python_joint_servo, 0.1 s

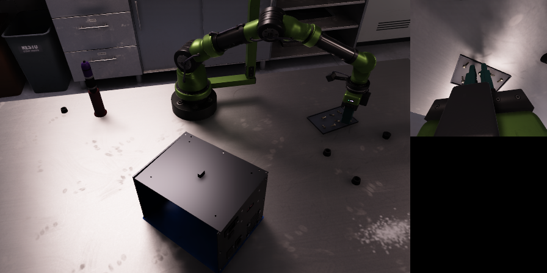R joints -54 55 26 69 -44 72 11, 197 505 792, 0 0 -100, 78 -63 0, 14. Camera 1039 -63 1587, -72 7 -69, 13 99 -4
arm.servo_j([-0.950, 0.953, 0.452, 1.204, -0.776, 1.263, 0.189])
arm.gripper.move(0.014)

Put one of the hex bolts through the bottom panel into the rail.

arm.servo_j([-0.949, 0.943, 0.450, 1.250, -0.766, 1.220, 0.239])
